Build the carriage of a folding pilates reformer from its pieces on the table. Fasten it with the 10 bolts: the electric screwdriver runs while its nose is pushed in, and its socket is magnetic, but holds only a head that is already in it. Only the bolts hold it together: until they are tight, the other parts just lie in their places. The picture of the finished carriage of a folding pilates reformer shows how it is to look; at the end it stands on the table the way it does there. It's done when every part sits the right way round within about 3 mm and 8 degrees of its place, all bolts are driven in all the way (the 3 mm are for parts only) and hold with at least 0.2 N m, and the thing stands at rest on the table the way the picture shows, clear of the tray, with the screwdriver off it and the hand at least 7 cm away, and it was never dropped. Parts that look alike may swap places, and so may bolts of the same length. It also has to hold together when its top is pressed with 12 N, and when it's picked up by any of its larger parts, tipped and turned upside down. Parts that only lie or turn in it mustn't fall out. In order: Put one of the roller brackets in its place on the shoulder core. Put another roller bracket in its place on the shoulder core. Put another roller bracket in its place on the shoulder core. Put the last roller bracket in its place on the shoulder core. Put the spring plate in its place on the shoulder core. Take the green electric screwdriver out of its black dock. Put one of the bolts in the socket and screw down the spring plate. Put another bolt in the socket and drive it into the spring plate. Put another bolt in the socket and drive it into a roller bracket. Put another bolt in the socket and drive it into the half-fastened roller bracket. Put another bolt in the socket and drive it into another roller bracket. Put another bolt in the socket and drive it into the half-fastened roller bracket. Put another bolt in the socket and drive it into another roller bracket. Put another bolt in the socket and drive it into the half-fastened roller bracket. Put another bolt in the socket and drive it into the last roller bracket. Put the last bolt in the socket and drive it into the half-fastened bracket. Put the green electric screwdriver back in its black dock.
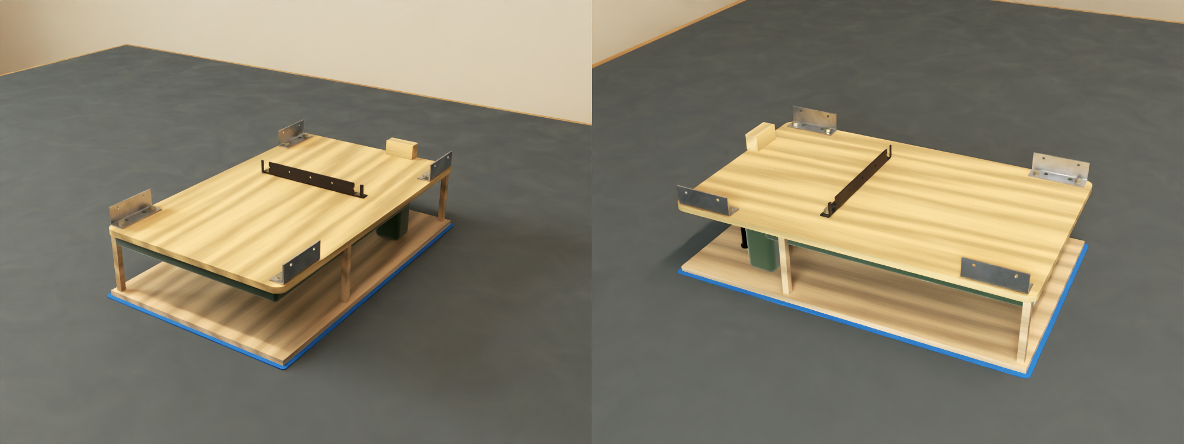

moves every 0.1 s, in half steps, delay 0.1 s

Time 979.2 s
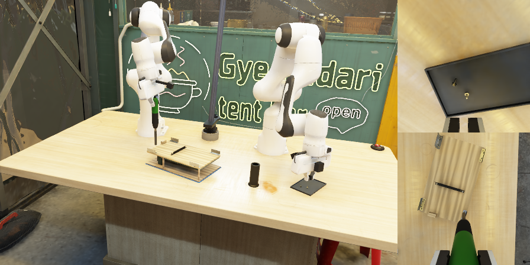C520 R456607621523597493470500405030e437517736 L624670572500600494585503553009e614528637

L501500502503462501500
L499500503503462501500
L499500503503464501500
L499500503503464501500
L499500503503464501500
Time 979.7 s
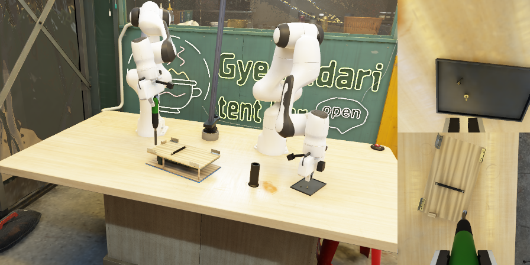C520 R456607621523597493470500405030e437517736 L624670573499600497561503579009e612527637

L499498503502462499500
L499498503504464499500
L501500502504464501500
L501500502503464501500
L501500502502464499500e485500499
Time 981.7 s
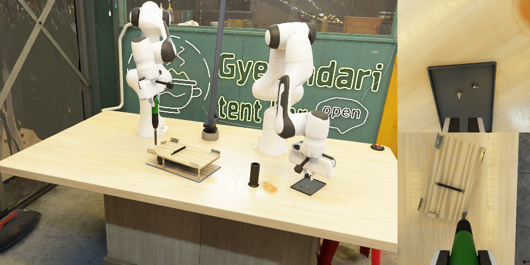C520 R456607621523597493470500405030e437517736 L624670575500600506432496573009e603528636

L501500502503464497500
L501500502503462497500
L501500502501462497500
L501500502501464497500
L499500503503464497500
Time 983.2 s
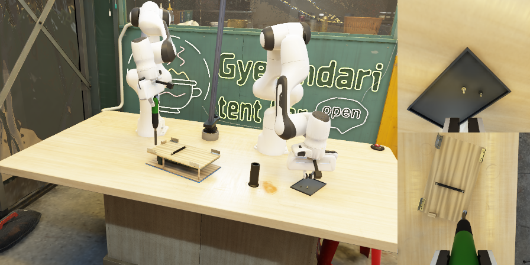C520 R456607621523597493470500405030e437517736 L625670576500599511400500501009e598529635

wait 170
L498500501500498500500
L494500502502496499500
L489498504504492501500
L483498506509486501500
L477500508511482500500
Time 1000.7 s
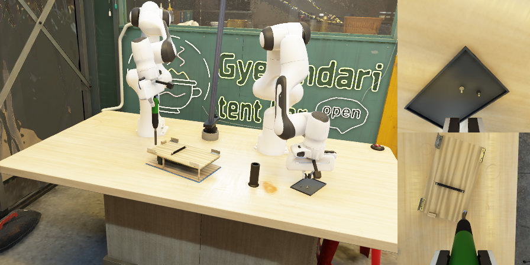C520 R456607621523597493470500405030e437517736 L624670576500599512400500499009e597528636

L476502509513482500500
L479502506511484502500
L484500504509488501500
L491500503
L494500502503498501500
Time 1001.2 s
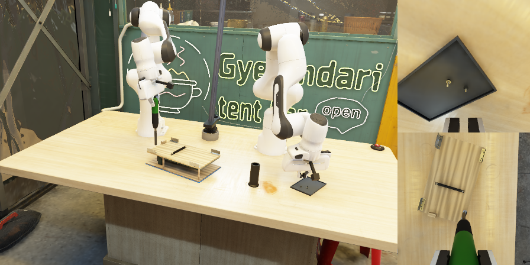C520 R456607621523597493470500404030e437517736 L618670578496598521401500484009e595529635

hold
hold
hold
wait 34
L500506500
L500514500
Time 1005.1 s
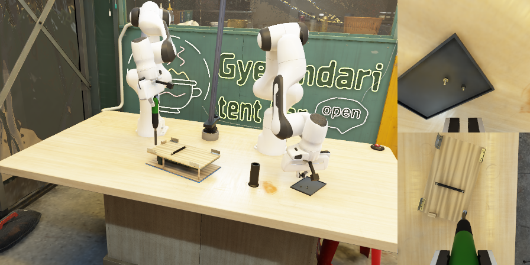C520 R456607621523597493470500405030e437517736 L618671578496597522402500483009e595529635

L503526501500502500500
L502534499
L502532499500502500500
L500526500
L500518500
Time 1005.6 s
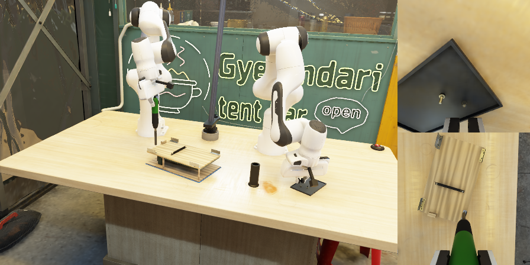C520 R456607621523597493470500405030e437517736 L618678578496597523401500484009e593533630

L498512501
hold
L498502501
L500502500
hold
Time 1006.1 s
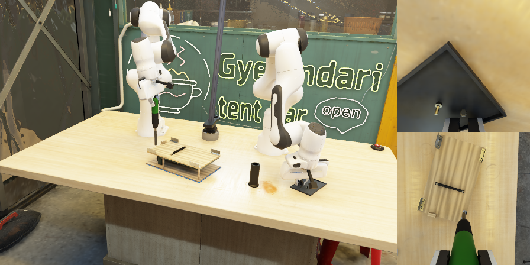C520 R456607621523597493470500405030e437517736 L618680578496597523401500484009e593535627

L500502500
hold
L500502500
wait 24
L500500500500500500491
hold
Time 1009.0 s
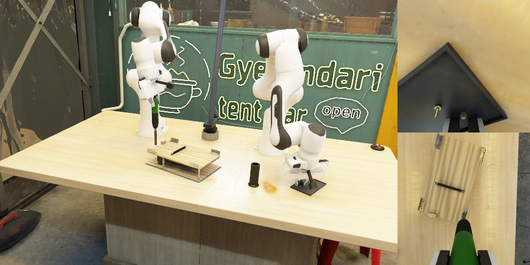C520 R456607621523597493470500405030e437517736 L618680578496597523401500484009e593535627

hold
hold
hold
hold
hold
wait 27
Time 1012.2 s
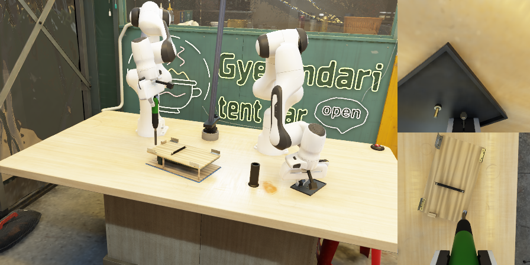C520 R456607621523597493470500405030e437517736 L618680578496597523401500484002e593535627

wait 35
R502498493499500498500 L500496500
R505498483498498494500 L497490499500502500500
R511498471498496490500 L495482498498504501500
R515498459497496486500 L487476494499506503500
R521498446497496480500 L481474488499512504500
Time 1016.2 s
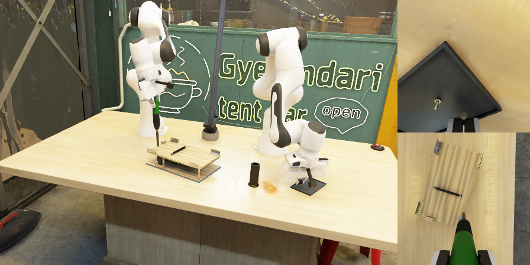C520 R458607616529596492472501404030e437517733 L617678578496598522401499486002e593534629

R523498434495494474500 L471472479498518507500
R525498423494494470500 L458472473497522510500
R529498415493494469500 L448474468495528510500
R529496411493492469500 L440478464494532513500
R531496410492492467500 L437482461494534513500
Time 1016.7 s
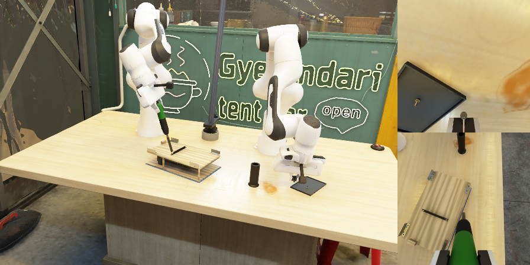C520 R464606599549587491478502403030e436518714 L608671572493598520400493503002e594530633

R529496411492494467500 L436484459492534513500
R527498416490496467500 L435486462492534513500
R530498423491496469500 L440484462493534515500
R531500433492496473500 L440482462492534513500
R529504445494496479500 L440480462492532513500e486506497
